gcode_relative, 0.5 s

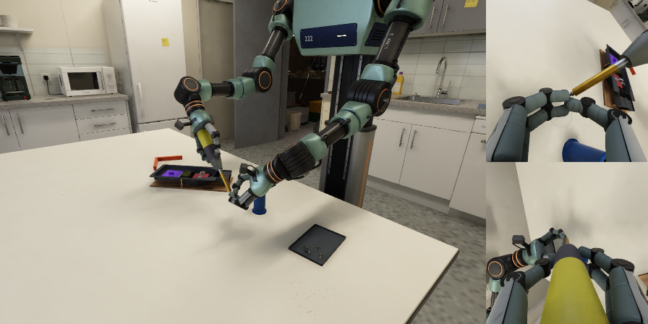R 581 -41 959, 1 66 -76, 0 -76 -66, 28, tips 0 -22 145, 12 24 146, -12 21 146. L 579 48 851, 34 -71 -62, -56 -68 47, 0, tips 0 5 128, 12 -5 130, -12 -4 130. Base. Camera 996 618 1221, -59 -73 -35, -78 63 0

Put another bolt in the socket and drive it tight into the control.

T1 G91 G1 X-0.4 Y1.1 Z-3.6 A-0.2 B-0.7 C1.0 S12.8
